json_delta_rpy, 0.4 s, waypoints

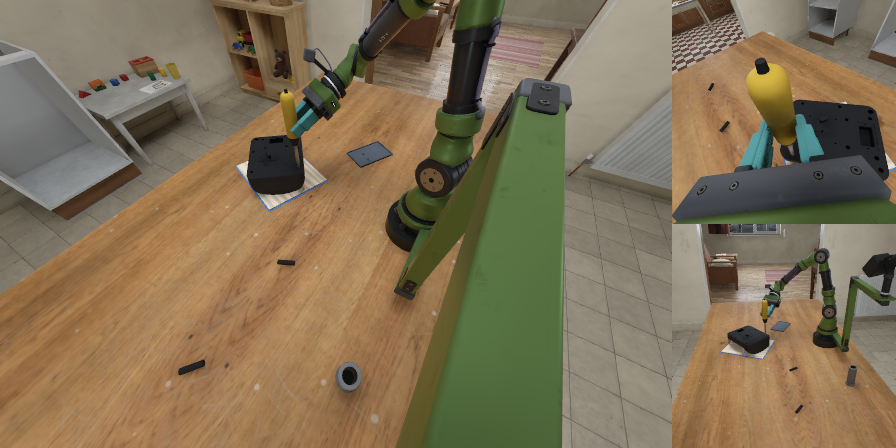R 380 14 213, 45 72 -53, 85 -53 0, 33. Camera 16 436 537, 29 -51 -81, -87 -49 0

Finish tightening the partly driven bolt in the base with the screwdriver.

{"arm": {"position": {"x": -1.4, "y": 0.3, "z": -0.1}, "rotation": {"roll": 0.1, "pitch": -0.1, "yaw": 0.0}, "grip": 0.02}}
